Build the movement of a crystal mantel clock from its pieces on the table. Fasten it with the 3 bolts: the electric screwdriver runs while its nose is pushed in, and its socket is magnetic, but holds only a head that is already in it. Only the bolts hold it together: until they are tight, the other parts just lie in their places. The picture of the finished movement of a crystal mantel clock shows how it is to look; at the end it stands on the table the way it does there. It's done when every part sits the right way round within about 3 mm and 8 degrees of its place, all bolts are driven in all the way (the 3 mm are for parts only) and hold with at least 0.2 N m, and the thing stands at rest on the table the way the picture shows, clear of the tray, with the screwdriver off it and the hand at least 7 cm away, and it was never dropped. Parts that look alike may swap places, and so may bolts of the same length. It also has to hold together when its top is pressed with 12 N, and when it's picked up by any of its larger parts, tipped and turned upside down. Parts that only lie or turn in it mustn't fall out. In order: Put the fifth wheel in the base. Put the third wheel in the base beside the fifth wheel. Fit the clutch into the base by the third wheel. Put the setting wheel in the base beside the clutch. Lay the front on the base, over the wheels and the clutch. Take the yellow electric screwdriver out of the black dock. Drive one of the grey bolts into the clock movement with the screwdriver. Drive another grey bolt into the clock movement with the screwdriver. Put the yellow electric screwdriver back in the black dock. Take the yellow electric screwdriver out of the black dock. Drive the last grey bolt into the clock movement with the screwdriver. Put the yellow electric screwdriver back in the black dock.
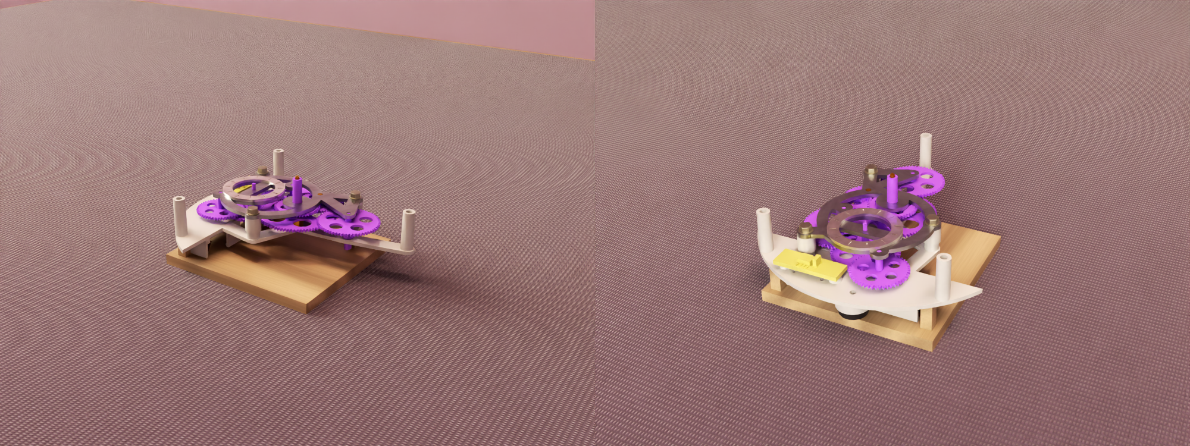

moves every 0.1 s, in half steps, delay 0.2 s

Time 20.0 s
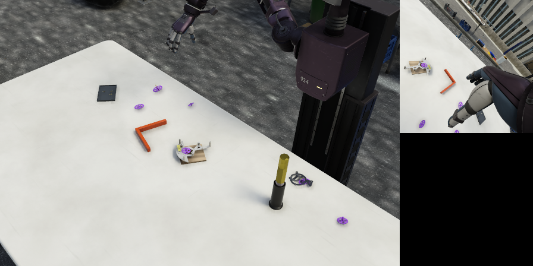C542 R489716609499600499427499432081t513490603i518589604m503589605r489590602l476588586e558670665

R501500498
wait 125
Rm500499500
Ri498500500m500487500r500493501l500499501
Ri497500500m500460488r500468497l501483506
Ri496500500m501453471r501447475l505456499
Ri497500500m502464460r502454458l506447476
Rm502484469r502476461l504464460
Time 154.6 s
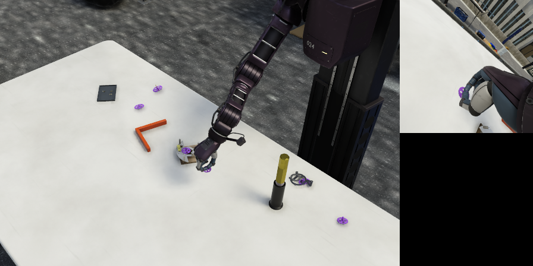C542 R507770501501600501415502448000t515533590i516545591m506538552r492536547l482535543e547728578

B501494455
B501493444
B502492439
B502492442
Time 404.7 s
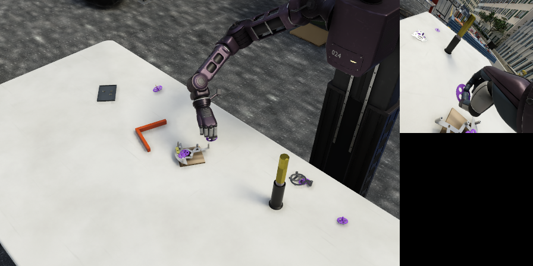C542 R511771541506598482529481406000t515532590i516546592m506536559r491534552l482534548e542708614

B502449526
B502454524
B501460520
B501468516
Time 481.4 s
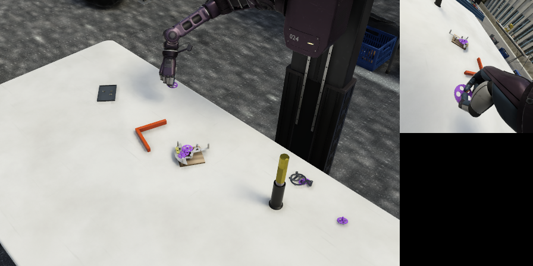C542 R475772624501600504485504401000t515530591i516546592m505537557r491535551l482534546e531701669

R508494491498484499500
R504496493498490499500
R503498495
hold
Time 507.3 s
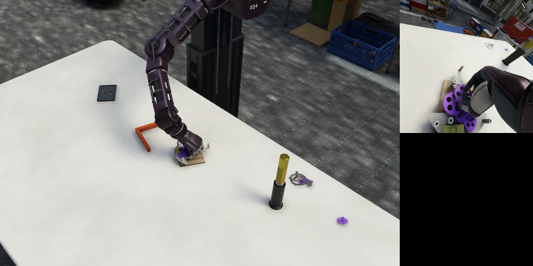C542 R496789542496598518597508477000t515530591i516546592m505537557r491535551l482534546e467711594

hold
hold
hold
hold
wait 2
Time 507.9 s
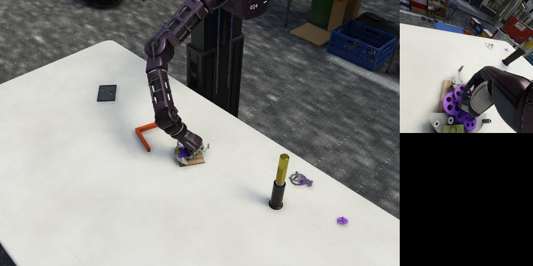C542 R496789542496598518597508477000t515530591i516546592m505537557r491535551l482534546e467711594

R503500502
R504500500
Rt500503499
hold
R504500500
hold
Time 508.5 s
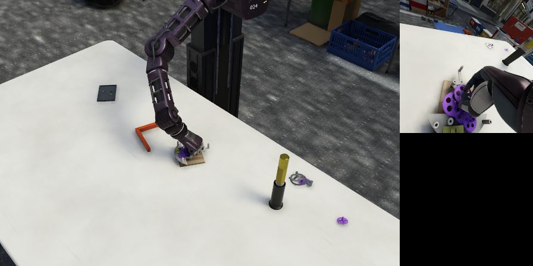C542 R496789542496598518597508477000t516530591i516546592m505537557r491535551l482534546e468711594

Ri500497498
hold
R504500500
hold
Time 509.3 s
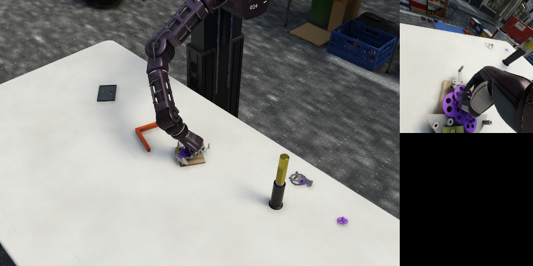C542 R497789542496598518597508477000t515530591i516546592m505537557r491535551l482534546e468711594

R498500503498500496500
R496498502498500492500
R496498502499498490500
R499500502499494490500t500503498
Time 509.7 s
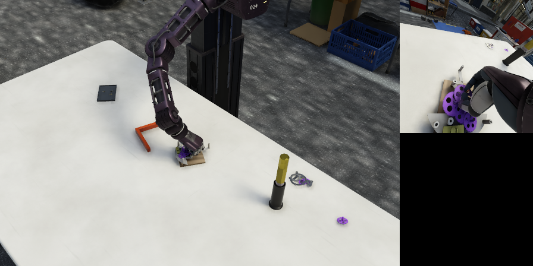C542 R496789542497598517597507477000t515530591i516546592m505537557r491535551l482534546e468711594

R499502502499492494500
R502500501499492497500
R502500501500498500500
R500500500500506500500
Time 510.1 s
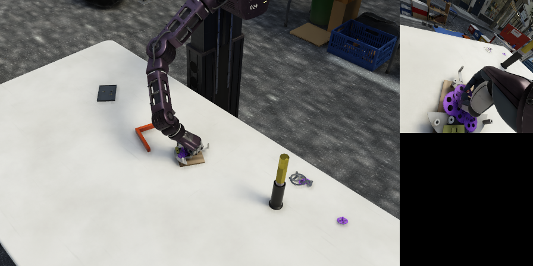C542 R496789542503599516598500480000t515530591i516546592m505537557r491535551l482534546e469713594

R499500502500512500500
R499500502500514500500
R501500503500514500500
R502498501499512502500
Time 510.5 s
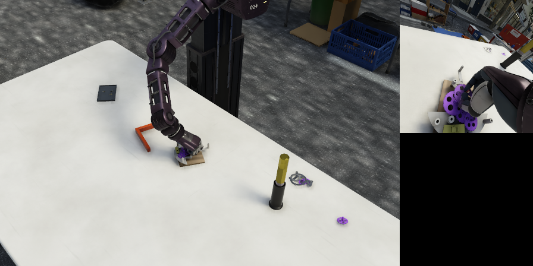C542 R496789542504599516597500478000t515530591i516546592m505537557r491535551l482534546e469713594

R502500501499502502500
R502500501500492500500
R502500501500486500500
R502500501500486500500
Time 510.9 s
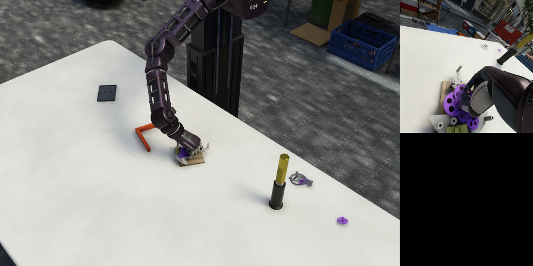C542 R496789542504599516596501471000t515530591i516546592m505537557r491535551l482534546e468713596

R502500501500494500500
R502498501500502500500
hold
hold
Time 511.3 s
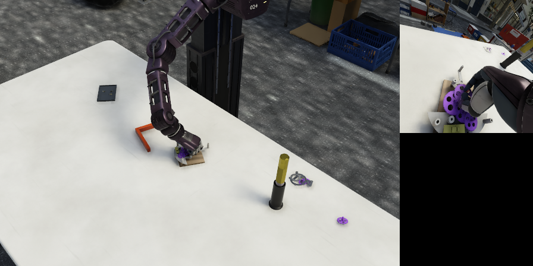C542 R496789542503599516598500478000t515530591i516546592m505537557r491535551l482534546e469713594

hold
hold
hold
Re532546520
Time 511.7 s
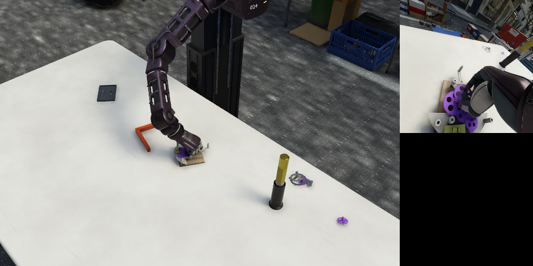C542 R496789542504599516597500477000t515530591i516546592m505537557r491535551l482534546e469713595

hold
R502502504502502501500
Rt500502499
Rt500501500i500499500
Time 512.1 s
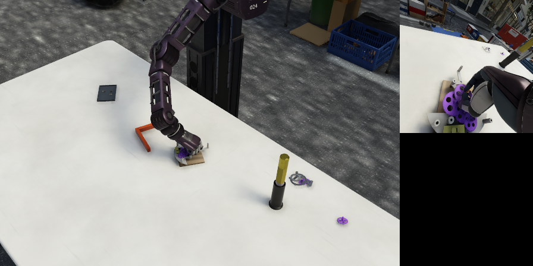C542 R496789542504599516597500477000t515530591i516546592m505537557r491535551l482534546e472718598

Rt500499500i500501500
Rt500497500i500503500e496494495
Rt500496500i499504500
Rt500498500i499504500m500500501r500500501l500500501
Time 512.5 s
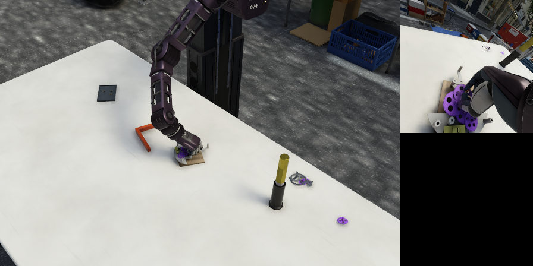C542 R496789542504599516597500477000t515530591i516546592m505537557r491535551l482534546e472719598

R502498501m500499503r500500502
Rt500501500r500499503
Rm500499503l500500501
R502490501m500500502r500500502l500500501
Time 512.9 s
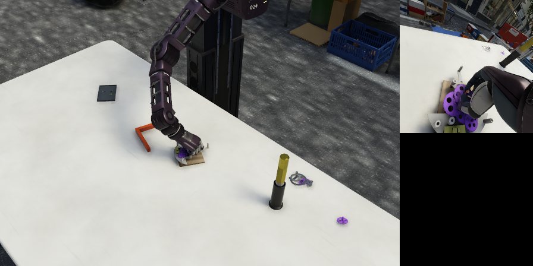C542 R496789542503599516597500477004t515527591i515550592m505536559r492535553l482534547e472718597

R502480501m500500502l501499503e487486499
R500470500r500500501
R501466498m500501501e476474497
R501466494
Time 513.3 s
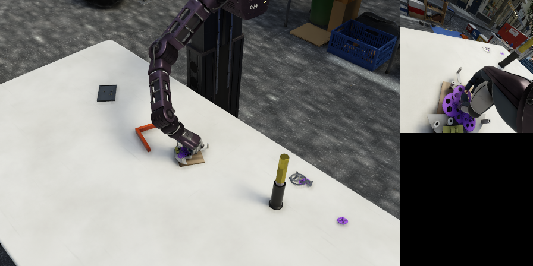C542 R496787542503599516597501477003t515528591i515551592m505536561r492534555l482533549e471717598

R502468489e484474488
R498474487
R497482489
R500488493
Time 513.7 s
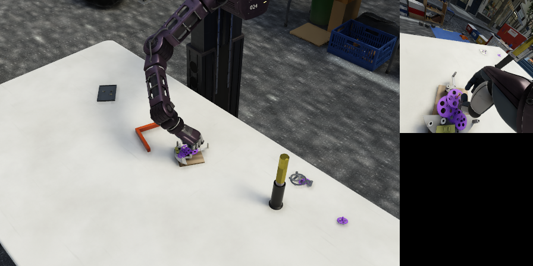C542 R495780541503599516597501477003t515528591i515551592m505537562r492534555l482533550e466712597

hold
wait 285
R503502502498500499500t500499500
R503514507489500498500
R503526514480500497500i500501500
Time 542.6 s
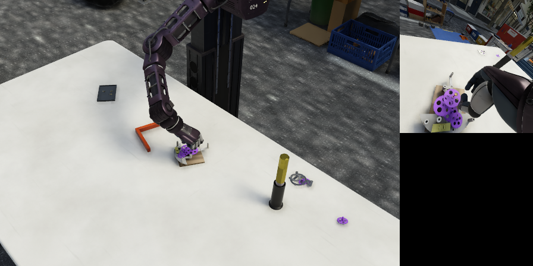C542 R495779539503599516597500477003t515528591i515551592m505537562r492534555l482533550e466710596

R504532519476500497500
R504532519477500495500
R502528513483500497500
R503526507491500499500
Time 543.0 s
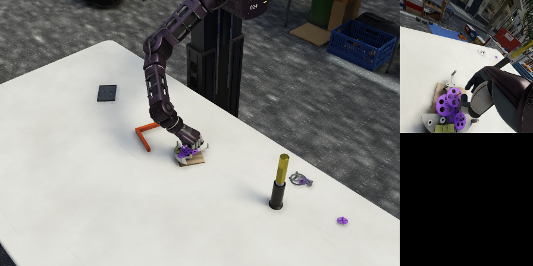C542 R495783541505600506597496477004t515527591i515552592m505537562r492534555l482533550e466713601

R503520502
R502514501
hold
R502502501
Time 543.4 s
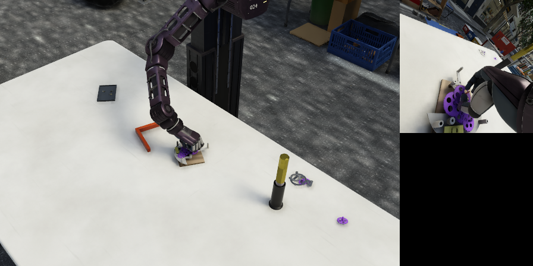C542 R496788542507600498597493477005t515527591i515552592m505537562r492534555l482533550e467717605

hold
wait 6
R500500500
hold
hold
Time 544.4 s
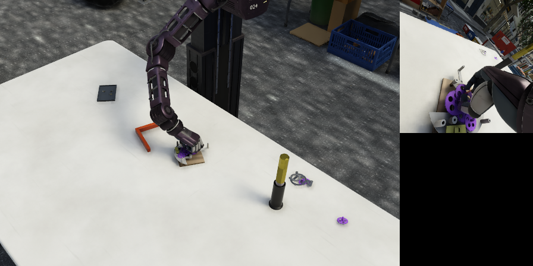C542 R496789542507600498597493477005t515527591i515552592m505537562r492534555l482533550e468717605

hold
hold
hold
hold
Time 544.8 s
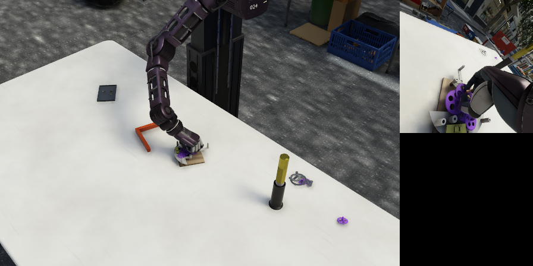C542 R495789542507600498597493477005t515527591i515552592m505537562r492534555l482533550e468717605

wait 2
Rt500505500i501495500
hold
Ri501494500
Rt499503500i500494500
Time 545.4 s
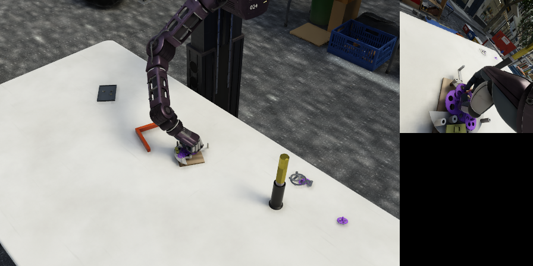C542 R495789542507600498597493477002t515529591i515550592m505537562r492534555l482533550e468717605

Rt500499499i500498499
Rt500501498i500497498m500500498r500500498l500500499
Rm500500497l500500498
Rt500504498i500497498r500500497
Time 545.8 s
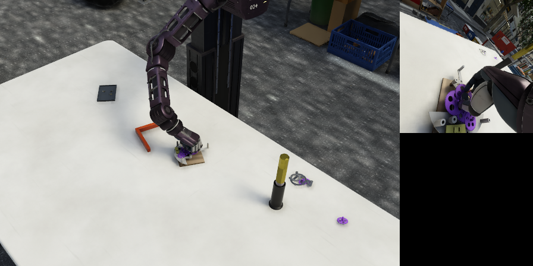C542 R495789542507600498597493477000t515530591i516546593m505537562r492534555l482533550e468717605

Rm500500497l500500498
hold
Rt501503499r500501498l500501498
hold
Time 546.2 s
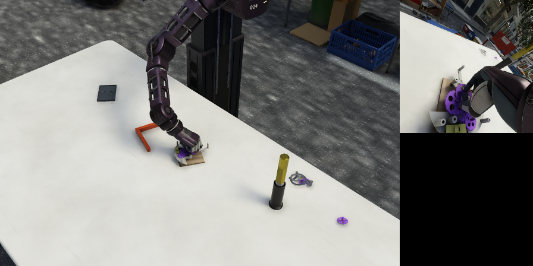C542 R495789542507600498597493477000t514530590i515546592m505537558r492534552l482533548e468717605

hold
Rt500503499
hold
hold
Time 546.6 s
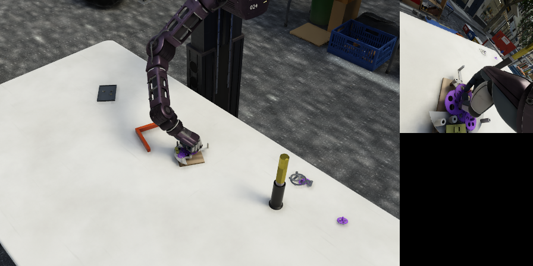C542 R495789542507600498597493477000t515530590i515546592m505537558r492535551l482534546e468717605

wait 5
R503500499501500503500
R504500500500500507500
R504500500501500510500
R504500500503500511500
R504500500503500511500
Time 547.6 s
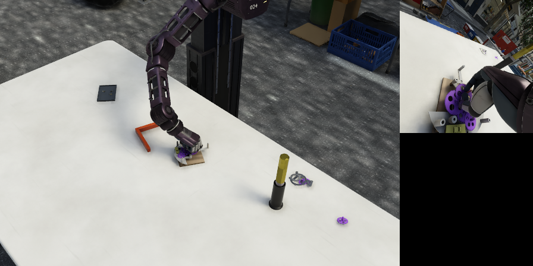C542 R495789542505600498597495477000t515530590i515546592m505537558r492535551l482534546e467717605

R503500499502500508500
R503500499501498506500
R503500499501494503500
R503500499502490501500
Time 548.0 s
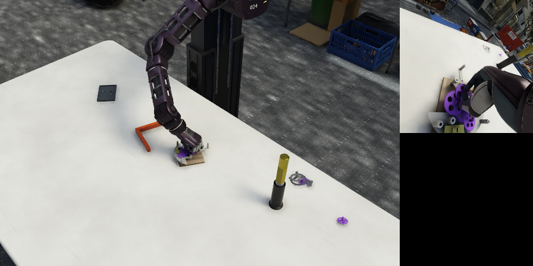C542 R496789542498600500597502477000t514530590i515546592m505537558r492535551l482534546e466716604

R502500501500490500500
R502500501500494500500
hold
R503500499499500497500
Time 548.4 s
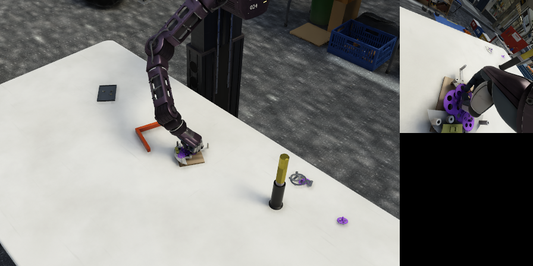C542 R496789542497600500598503482000t515530590i516546592m505537558r492535551l482534546e467715602

R502500501500500493500
R500500500499500490500
R499500502497500489500
R502500501496500491500
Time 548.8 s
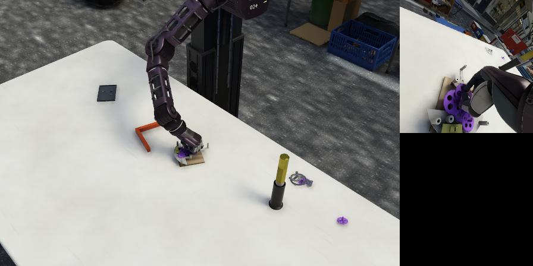C542 R496789542499600500599501483000t515530590i516546592m505537558r492535551l482534546e467716602

R502502501498500492500
R502502501499498494500
hold
R502502501500500500500
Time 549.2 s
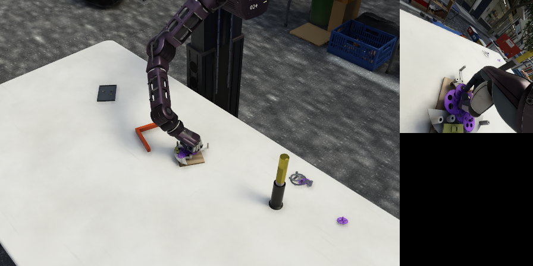C542 R496789542506600498598494483000t515530590i515546592m505537558r492535551l482534546e468717603

R502500501500504500500
hold
R502500501500500500500
hold
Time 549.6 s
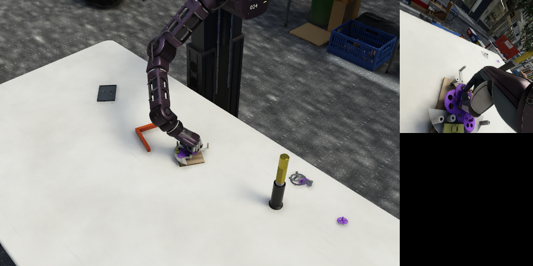C542 R496789542507600498598493483000t515531590i515546592m505537558r492535551l482534546e468717603

hold
hold
hold
hold
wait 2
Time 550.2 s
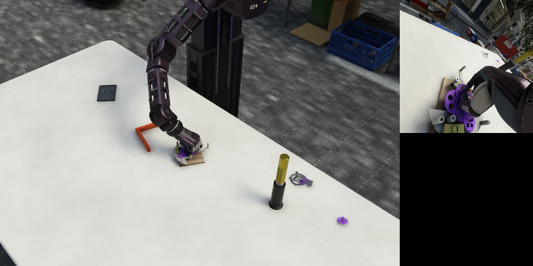C542 R496789542507600498598493483000t515531590i515546592m505537558r492535551l482534546e468717603

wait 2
Rt500501500i500499500
Rt500499500i500501500
Rt500497500i500503500
hold
Rt500499500i499504500
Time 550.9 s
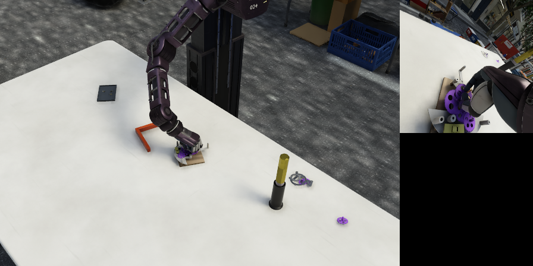C542 R495789542507600498598493483000t515530590i515547592m505537558r492535551l482534546e468717603

Rm500500501r500500501
hold
R502498501
R502490501
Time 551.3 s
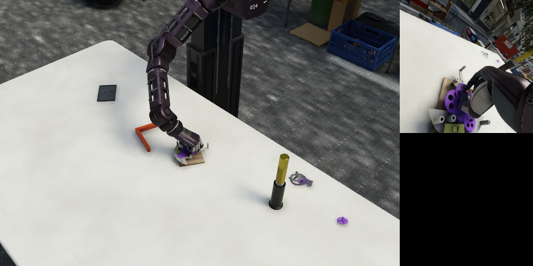C542 R495789542507600498598493483003t515528590i515551592m505537558r492535551l482534546e468717603

R503480499l500500501
R501468498m500500502r500500502l500499502
R502462497t500499500m500499503r500499502
R501464494r500499503l500499502
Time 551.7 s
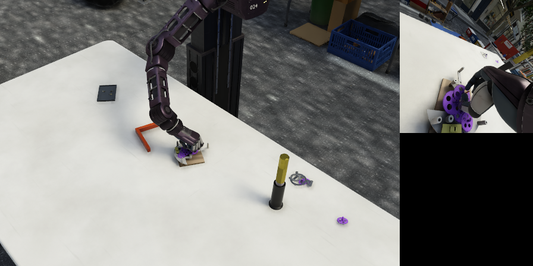C542 R496787542507600498598493483003t515529590i515551592m505537558r492535552l482534546e467717604

R502468489m500500502r500500502
R500476488l500500501
R500480488m500501501r500500501l500500501e494486487
R500488493
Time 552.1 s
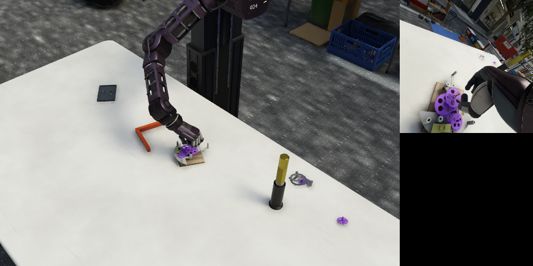C542 R495780541507600498598493483003t515528590i515552592m505536561r492534555l482533549e465714604

hold
hold
hold
hold
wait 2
